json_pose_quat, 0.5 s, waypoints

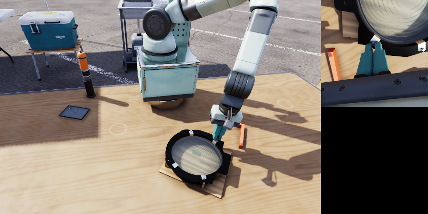R 361 125 67, -2 -9 -100, -28 -96 9, 6. Camera 814 -186 591, -77 16 -62, 18 98 2
{"arm": {"position": [0.361, 0.125, 0.067], "rotation": [0.044, 0.989, -0.140, -0.004], "gripper": 0.006}}

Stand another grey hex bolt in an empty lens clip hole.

{"arm": {"rotation": [0.045, 0.989, -0.140, -0.004], "gripper": 0.021}}
